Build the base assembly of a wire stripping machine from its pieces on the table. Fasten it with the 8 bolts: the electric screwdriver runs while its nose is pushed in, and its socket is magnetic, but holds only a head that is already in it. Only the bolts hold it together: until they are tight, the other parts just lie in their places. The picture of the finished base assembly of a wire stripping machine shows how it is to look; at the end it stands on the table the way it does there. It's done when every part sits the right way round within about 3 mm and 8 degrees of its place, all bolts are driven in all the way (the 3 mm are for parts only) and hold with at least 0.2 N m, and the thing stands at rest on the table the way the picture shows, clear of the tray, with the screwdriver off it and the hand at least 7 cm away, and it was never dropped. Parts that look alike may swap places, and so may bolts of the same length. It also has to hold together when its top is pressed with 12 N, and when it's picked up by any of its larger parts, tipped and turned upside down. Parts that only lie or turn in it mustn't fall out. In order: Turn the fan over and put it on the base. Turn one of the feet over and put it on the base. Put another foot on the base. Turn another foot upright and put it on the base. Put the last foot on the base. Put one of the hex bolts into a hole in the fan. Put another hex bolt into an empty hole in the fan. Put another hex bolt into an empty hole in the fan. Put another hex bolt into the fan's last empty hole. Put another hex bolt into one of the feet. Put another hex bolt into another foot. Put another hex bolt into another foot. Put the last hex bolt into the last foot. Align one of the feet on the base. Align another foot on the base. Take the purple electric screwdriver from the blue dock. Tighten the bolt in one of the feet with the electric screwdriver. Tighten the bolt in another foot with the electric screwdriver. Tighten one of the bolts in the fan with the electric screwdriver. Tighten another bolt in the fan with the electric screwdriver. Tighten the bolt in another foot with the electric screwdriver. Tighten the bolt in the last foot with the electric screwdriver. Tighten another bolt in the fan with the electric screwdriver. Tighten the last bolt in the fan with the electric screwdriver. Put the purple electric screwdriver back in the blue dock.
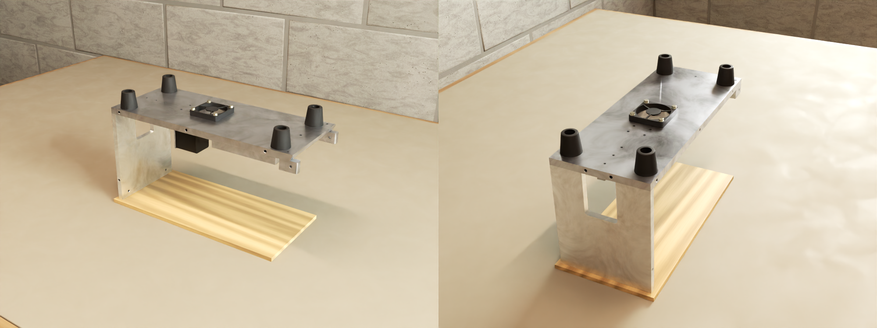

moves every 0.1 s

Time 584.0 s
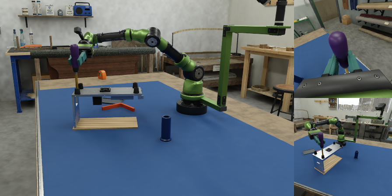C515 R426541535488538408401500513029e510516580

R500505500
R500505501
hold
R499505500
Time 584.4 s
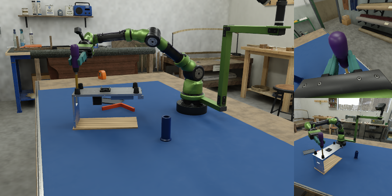C515 R426541535488537408401500513029e510515580

hold
R500505500
hold
R500505499
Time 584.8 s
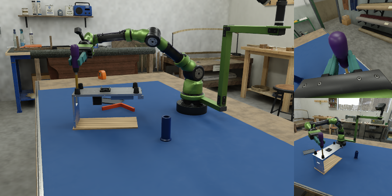C515 R426541535488537408401500513029e510515580

hold
hold
hold
hold
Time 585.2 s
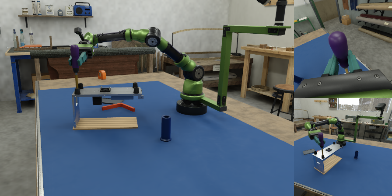C515 R426541535488537408401500513029e510515580

hold
R499505500
hold
hold
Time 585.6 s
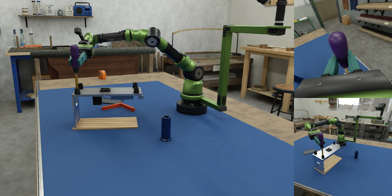C515 R426541535488537408401500513029e510516580

R500505500
hold
hold
hold
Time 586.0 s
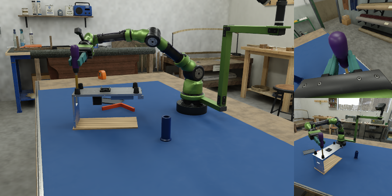C515 R426541535488537408401500513029e510516580

R500505499
hold
hold
R500505500
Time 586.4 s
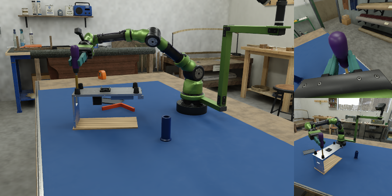C515 R426541535488537408401500513029e510515579

hold
hold
hold
hold
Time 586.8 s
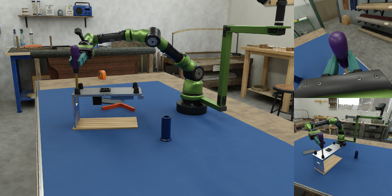C515 R426542535488537408401500513029e510515580

R500505500
hold
hold
R499505499
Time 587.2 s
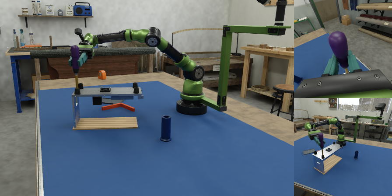C515 R426542535488537408401500513029e510515579

hold
R500505500
hold
hold
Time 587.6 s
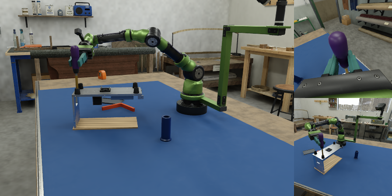C515 R426542535488537408401500513029e510516580

R499505500
hold
hold
hold
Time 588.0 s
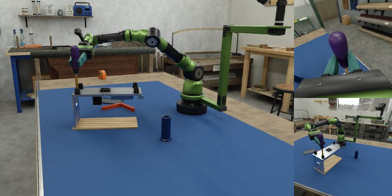C515 R426542535488537408401500513029e510516580

R500505500
hold
hold
R499506500
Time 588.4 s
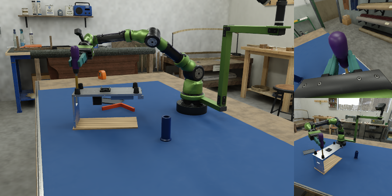C515 R426542535488537408401500512029e510516580

hold
hold
hold
hold
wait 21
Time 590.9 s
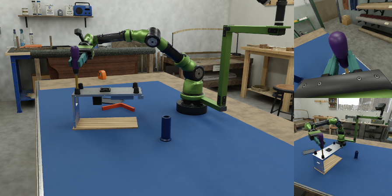C515 R426542535488537408401500513029e510516580

hold
hold
hold
hold
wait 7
